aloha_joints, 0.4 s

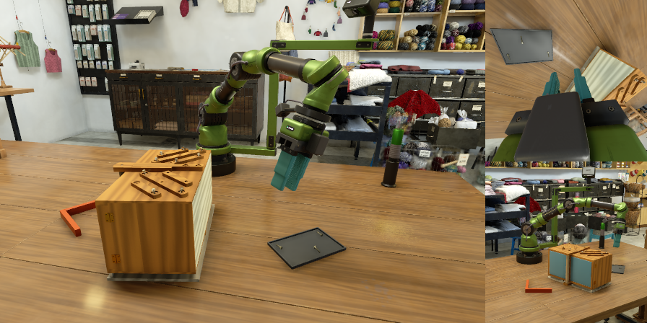R joints -38 52 2 45 -54 106 -44, 475 298 169, 15 -29 -94, 77 -56 30, 31. Camera 1021 324 400, -93 -19 -33, -21 98 1
[-0.669, 0.905, 0.042, 0.792, -0.948, 1.851, -0.775, 0.33]

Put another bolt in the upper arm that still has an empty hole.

[-0.632, 0.973, 0.150, 0.868, -0.668, 1.620, -0.267, 0.33]
